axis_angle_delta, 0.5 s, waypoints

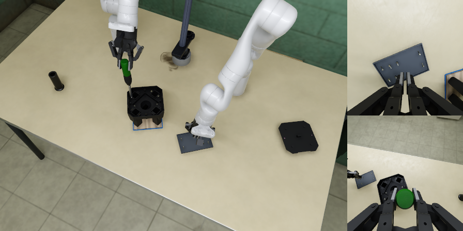R 398 -64 1104, 51 11 -85, 21 -98 0, 31. L 426 269 840, 1 -14 -99, 29 -95 14, 5. Camera 1017 433 1987, -47 -22 -85, -43 90 1

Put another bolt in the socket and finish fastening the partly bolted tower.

right position: 0.0 0.0 0.1; rotation: 0.91 -0.31 0.29 0.1; gripper: 0.0
left position: -0.4 0.9 -3.8; rotation: 0.58 0.08 0.81 13.9; gripper: 0.8
